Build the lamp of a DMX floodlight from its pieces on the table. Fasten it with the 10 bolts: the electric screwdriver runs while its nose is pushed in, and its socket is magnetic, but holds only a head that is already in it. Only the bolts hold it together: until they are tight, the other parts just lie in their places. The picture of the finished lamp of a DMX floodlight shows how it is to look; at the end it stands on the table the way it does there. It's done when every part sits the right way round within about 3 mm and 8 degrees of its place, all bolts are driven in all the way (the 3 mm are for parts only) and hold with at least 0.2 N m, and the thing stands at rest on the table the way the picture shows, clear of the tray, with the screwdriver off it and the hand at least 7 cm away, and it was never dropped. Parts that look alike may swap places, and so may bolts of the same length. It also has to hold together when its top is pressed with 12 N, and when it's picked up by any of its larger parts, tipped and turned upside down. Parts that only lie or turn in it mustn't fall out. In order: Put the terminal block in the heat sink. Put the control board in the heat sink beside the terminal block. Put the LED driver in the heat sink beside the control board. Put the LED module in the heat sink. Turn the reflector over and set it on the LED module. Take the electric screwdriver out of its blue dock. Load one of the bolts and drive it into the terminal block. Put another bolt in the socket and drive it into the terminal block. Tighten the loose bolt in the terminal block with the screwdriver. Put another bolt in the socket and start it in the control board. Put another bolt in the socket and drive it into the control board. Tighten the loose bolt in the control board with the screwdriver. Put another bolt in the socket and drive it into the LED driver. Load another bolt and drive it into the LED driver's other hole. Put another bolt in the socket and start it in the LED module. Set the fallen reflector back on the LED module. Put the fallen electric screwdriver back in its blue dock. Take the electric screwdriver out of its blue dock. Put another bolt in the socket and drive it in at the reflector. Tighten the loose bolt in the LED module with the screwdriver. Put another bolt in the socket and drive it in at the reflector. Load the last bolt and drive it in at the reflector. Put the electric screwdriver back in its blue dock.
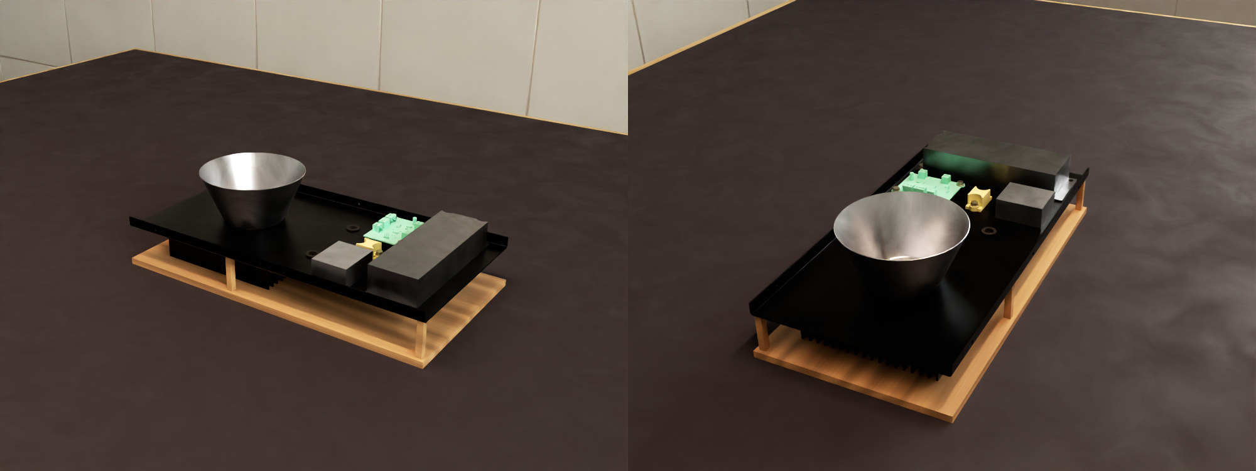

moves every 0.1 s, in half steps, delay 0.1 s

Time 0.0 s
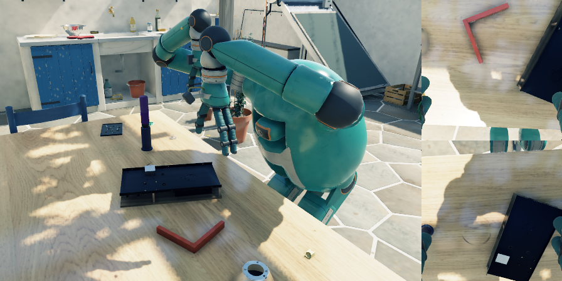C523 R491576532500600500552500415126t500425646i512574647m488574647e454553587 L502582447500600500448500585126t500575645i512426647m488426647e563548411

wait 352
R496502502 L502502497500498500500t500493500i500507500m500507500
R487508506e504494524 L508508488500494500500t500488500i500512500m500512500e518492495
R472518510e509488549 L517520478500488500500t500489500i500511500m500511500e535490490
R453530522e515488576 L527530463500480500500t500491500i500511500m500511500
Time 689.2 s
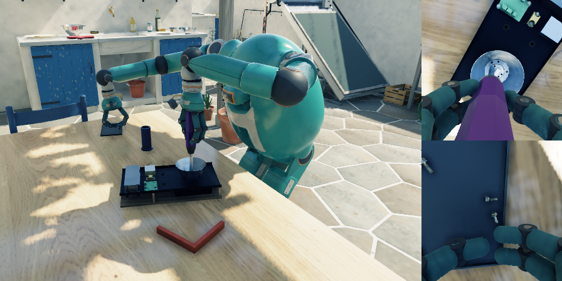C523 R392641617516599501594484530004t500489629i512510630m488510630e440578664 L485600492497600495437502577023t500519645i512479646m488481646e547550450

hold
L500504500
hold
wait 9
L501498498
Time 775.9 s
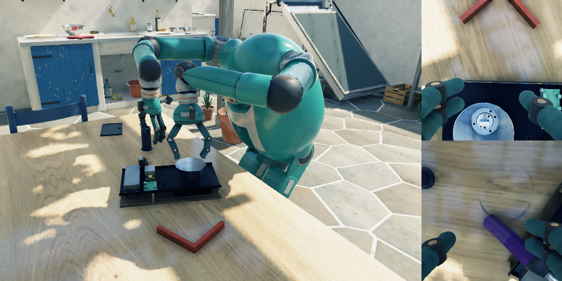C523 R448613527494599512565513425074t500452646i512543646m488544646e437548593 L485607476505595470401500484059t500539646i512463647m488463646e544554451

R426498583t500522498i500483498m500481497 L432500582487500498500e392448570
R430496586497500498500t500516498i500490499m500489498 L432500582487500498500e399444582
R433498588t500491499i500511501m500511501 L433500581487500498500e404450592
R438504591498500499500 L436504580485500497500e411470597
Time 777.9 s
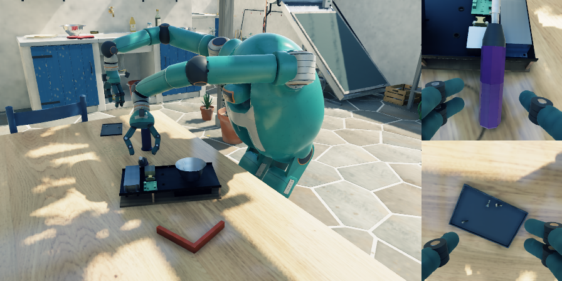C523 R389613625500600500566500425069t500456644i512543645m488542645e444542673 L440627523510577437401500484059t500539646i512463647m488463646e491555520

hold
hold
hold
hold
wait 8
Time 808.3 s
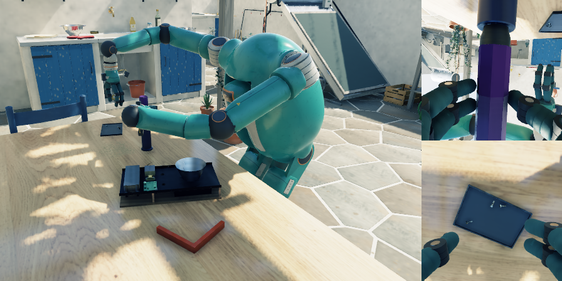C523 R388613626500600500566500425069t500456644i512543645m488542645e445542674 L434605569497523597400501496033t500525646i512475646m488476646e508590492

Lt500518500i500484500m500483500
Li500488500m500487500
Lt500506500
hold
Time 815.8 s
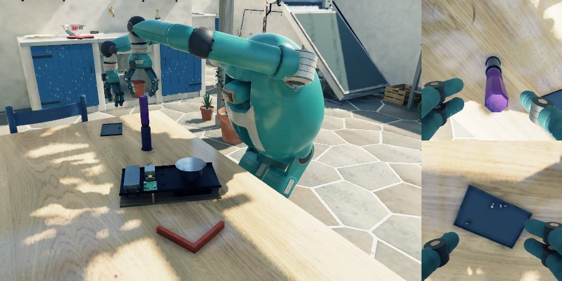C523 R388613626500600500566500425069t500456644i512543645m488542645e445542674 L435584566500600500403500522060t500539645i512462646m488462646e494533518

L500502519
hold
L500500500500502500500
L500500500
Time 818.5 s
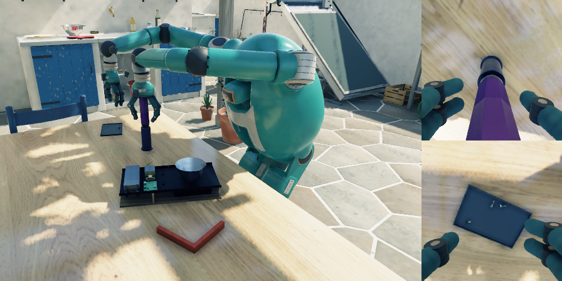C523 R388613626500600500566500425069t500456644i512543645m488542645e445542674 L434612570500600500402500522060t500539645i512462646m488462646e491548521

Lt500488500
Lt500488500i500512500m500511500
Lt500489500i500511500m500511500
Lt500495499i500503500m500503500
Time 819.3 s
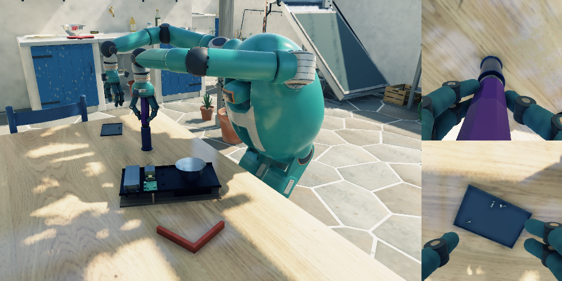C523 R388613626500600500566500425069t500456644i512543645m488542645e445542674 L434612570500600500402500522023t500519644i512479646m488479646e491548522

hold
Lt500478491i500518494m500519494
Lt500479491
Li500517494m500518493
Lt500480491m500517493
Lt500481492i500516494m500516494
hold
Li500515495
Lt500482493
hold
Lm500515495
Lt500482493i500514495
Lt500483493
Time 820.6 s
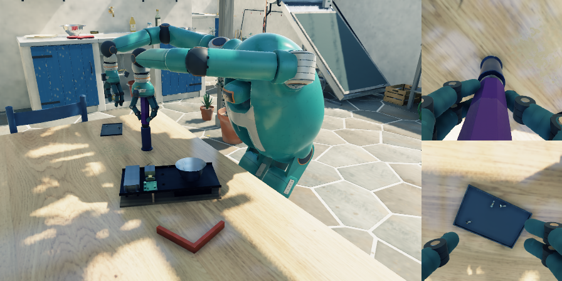C523 R388613626500600500566500425069t500456644i512543645m488542645e445542674 L434612570500600500402500522023t500520645i512480646m488480646e491548521

Lm500514495
Li500513495
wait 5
Lt500483494
hold
hold
hold
Lt500484494i500513496
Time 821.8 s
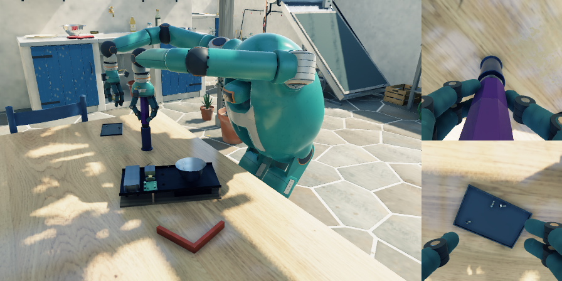C523 R388613626500600500566500425069t500456644i512543645m488542645e445542674 L434612570500600500402500522023t500520645i512480646m488480646e491548521

Li500512496m500513495
hold
Lt500485494
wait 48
Lt500485495
hold
hold
hold
hold
Lt500485494i500511496
hold
hold
Lt500486495
hold
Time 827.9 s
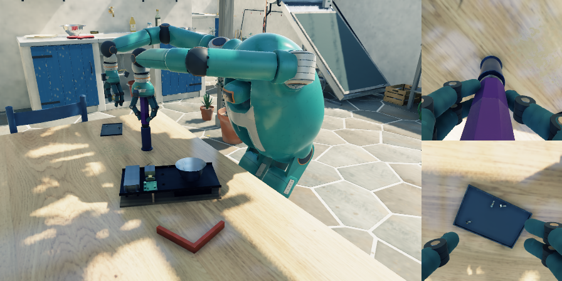C523 R388613626500600500566500425069t500456644i512543645m488542645e445542674 L434612570500600500402500522023t500520645i512480646m488480646e491548521

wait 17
R502500501500502500500
R503500499500506500500 L500488500
R502500497500512500500 L500474500
R502498494500524500500 L500452500
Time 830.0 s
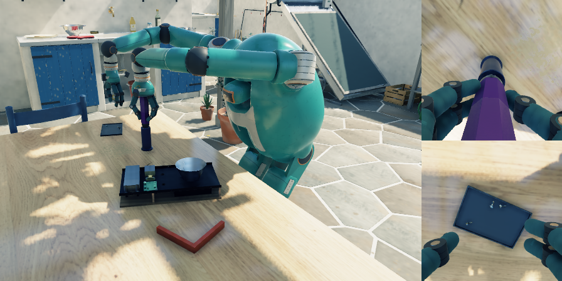C523 R389613626500600500564500423069t500456644i512543645m488542645e445542674 L434611570500600500402500522023t500520645i512480646m488480646e491548522

R503498492500534500500 L500434500
R504500491500544500500e498492496 L500424500
R505500489500550500500 L500424500m500512496
R505498489500550500500 L500422500
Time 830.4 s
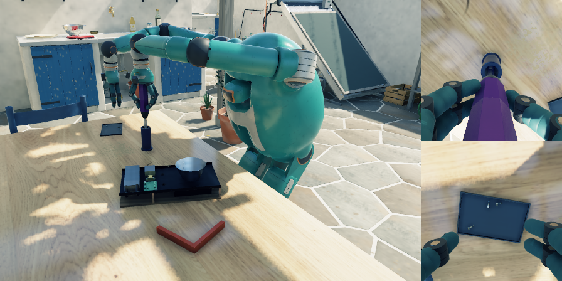C523 R389612624500600500540500408069t500456644i512543645m488542645e445542673 L434597570500600500402500522023t500520645i512481646m488481646e492541522

R507504493501542498500 L502428494
R503498495500530500500 L498440463505500503500
R501498496500520500500 L498462427508500505500
R501500496500510500500 L500478402510500507500
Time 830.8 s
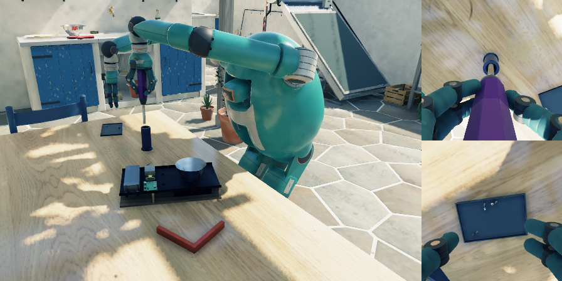C523 R390613623500600500515500401069t500456644i512543645m488542645e444541673 L434584567499600501403499522023t500520645i512481646m488481646e494533521

L500484395511500509500
L500486395511500509500
L500486397512500508500
L501486396510500507500
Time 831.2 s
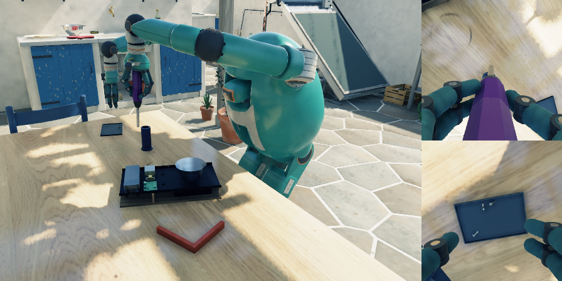C523 R390613622500600500510500401069t500456644i512543645m488542645e444541672 L434580543492599510403490522023t500520645i512481646m488481646e499532498

L501486396509500508500
L501488403509500508500
L502490413510500507500
L500490433507500504500
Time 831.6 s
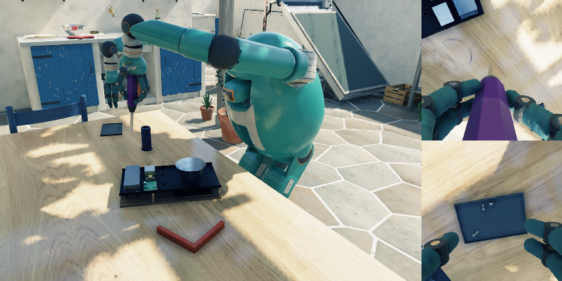C523 R390613622500600500510500401069t500456644i512543645m488542645e444541673 L434578524486598516404483521023t500520645i512481646m488481646e508534482

L500492460502500504500
L500496481502500501500
hold
L500498500500500500500
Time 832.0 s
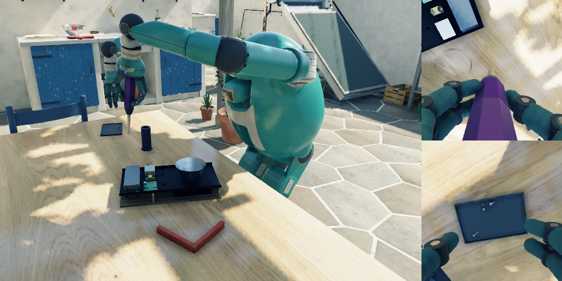C523 R390613622500600500510500401069t500456644i512543645m488542645e444541673 L434577514484597520404480520023t500520645i512481646m488481646e512535476

hold
hold
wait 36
Rt500502497i500497496m500497496
R499502502500494500500t500507492i500489485m500489485
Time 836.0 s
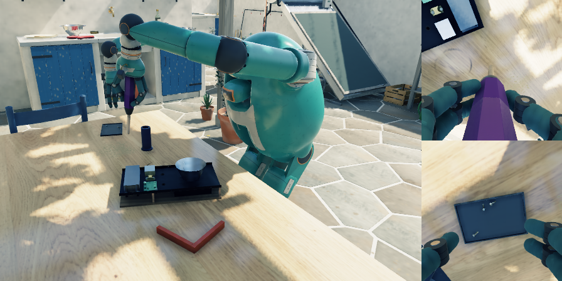C523 R390613622500600500510500401069t500456644i512542645m488542645e444541673 L434577514484597520404480520023t500520645i512481646m488481646e512535476

R496508502499486502500t500511486i500489486m500489486
R492516502499474502500t500511488i500490490m500490490 Li500510497
R488524504499462502500t500508493i500490497m500490497
R482530505499450502500i500489499m500488499
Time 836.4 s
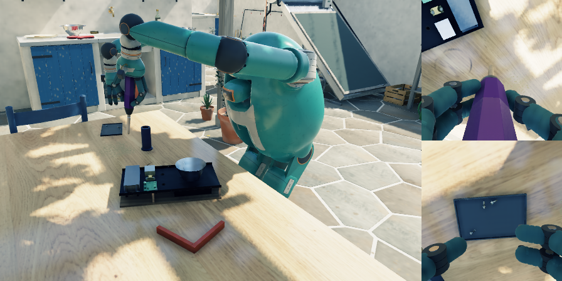C523 R389615622500600499524500403044t500469631i512529631m488529631e444542672 L434577514484597520404480520023t500520645i512480646m488481646e512535476

R481532507499444502500t500503500i500488500m500488500
R481534507499442504500t500505500i500495500m500495500
R481534507499442504500t500508500i500495500m500495500
R481534507499442504500t500506500i500499500m500499500
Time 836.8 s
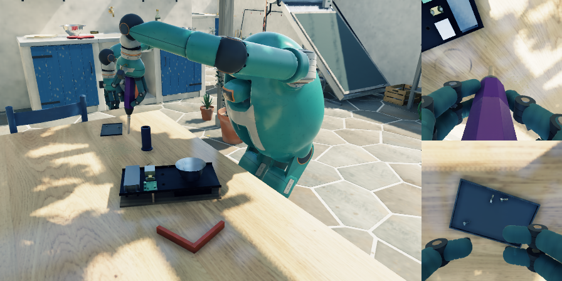C523 R385622624498600498561500421027t500474630i512518631m488518631e442546671 L434577514484597520404480520023t500520645i512480646m488481646e512535476

R481534507499442504500t500503499i500496499m500496499
R480534509501442503500t500507495i500491496m500491496
R481534507501442503500t500513493i500486494m500487494e493512488
R481534507499442504500t500512494i500489495
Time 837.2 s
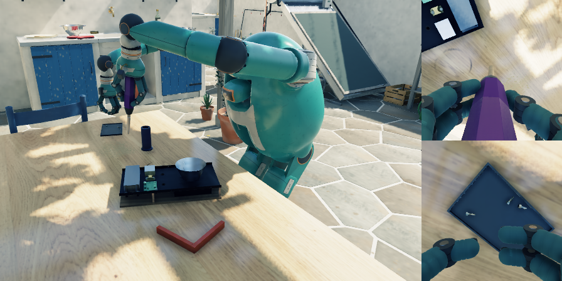C523 R380630625497600497589501453013t500482627i512512629m488512628e441550669 L434577514484597520404480520023t500520645i512480646m488481646e512535476

R481532507499444504500t500507498i500493498m500493498
R483534508499448504500t500505499i500494499m500494499
R485532505501452506500t500504500i500496500m500496500
R491530503501466503500t500503501i500499501m500499501
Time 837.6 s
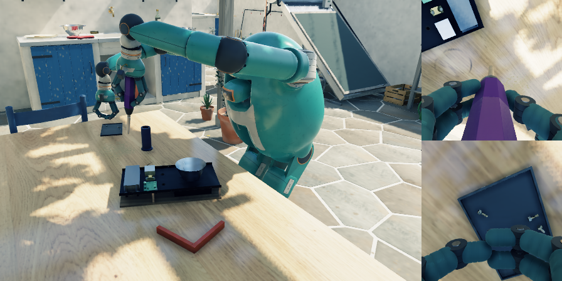C523 R377636626496600495599503487000t500491623i512503625m488503625e440554667 L434577514484597520404480520023t500520645i512480646m488481646e512535476

R493524503501480503500t500497506i500508505m500508505
R496514502
hold
R500500500500500500500
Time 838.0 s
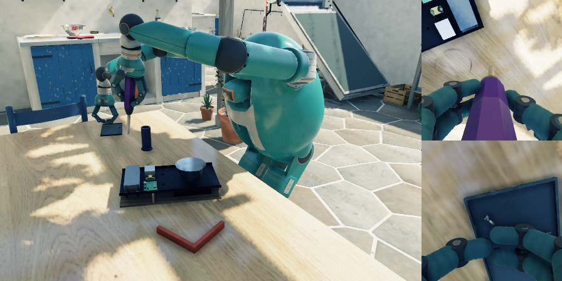C523 R375641627495600495600505505001t500490629i512508630m488508630e439557666 L434577514484597520404480520023t500520645i512480646m488481646e512535476

hold
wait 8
R501506503
R500516507500496500500
R502524508
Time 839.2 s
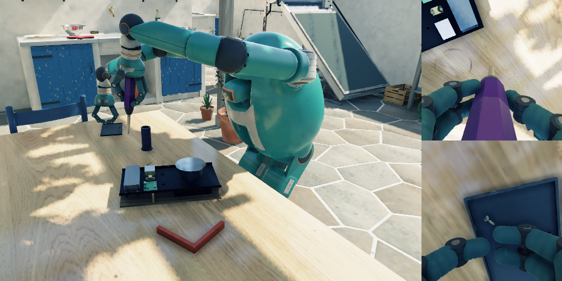C523 R375641627495600495600505505003t500489629i512509630m488510630e439557666 L434577514484597520404480520023t500520645i512480646m488481646e512535476

R501526506500496500500
R502518501
R500508500
hold
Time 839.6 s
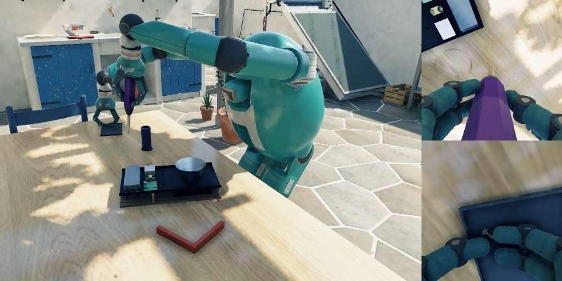C523 R375646628496600495600505508003t500489629i512509630m488510630e439560665 L434577514484597520404480520023t500520645i512480646m488481646e512535476

Rt500504500i500496500m500496500
Rt500505500
Rt500505500i500495500m500495500
Rt500501499i500499500m500499500
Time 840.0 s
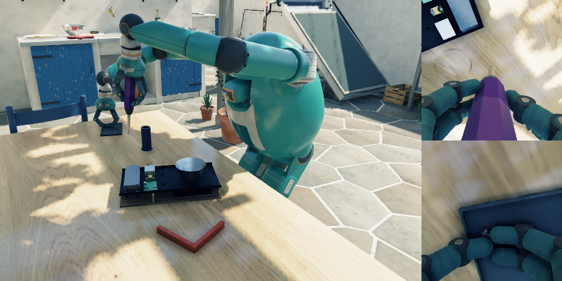C523 R375646628496600495600505508000t500493629i512506630m488507630e439560665 L434577514484597520404480520023t500520645i512480646m488481646e512535476

Rt500502498i500498499m500498499
R500494500t500503498i500498499m500498499
R500488500m500497499
R500484500t500502499m500498499
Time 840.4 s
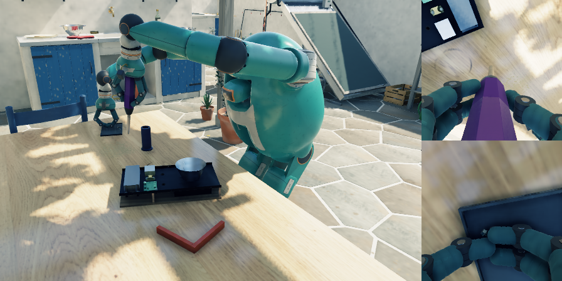C523 R375646628496600495600505508000t500495628i512505630m488505630e439560665 L434577514484597520404480520023t500520645i512480646m488481646e512535476

R501486498
hold
hold
hold
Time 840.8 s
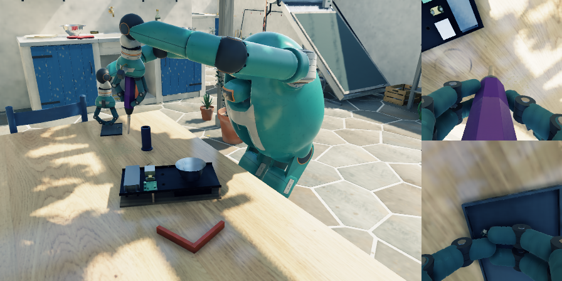C523 R375643628495600495600505508000t500495628i512505630m488504630e439558666 L434577514484597520404480520023t500520645i512480646m488481646e512535476

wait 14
R500490500 L495498497503500499500
R502478501 L487498494506502494500m500511496
R505464492495512497500 L483500494507502493500
R512456474489528491500 L481500492509502494500
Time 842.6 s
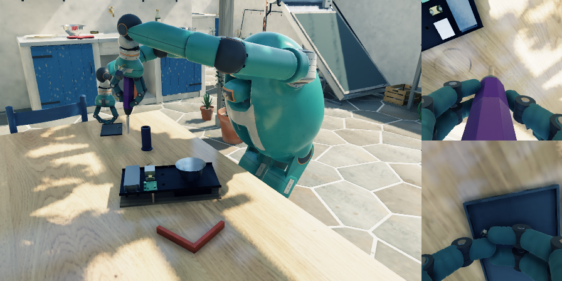C523 R376641628495600495600505508000t500495628i512505630m488504630e439557667 L433577513485596522404481520023t500520645i512480646m488480646e511536477

R520458458484542485500e499480497 L487498494508500495500
R524468449482550481500
R524474444481554478500
R527480444481554474500 L500502500
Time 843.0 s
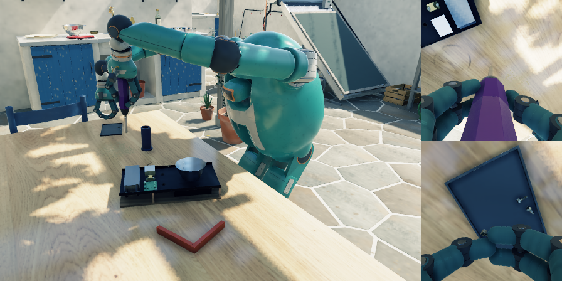C523 R379633620502599485598495480000t500495628i512505630m488504630e439553667 L430577512489596527403483520023t500520645i512480646m488480646e508536481

R524478444483554472500
R526478445484554470500
R527478444485554469500
R526480445489552466500e494498491
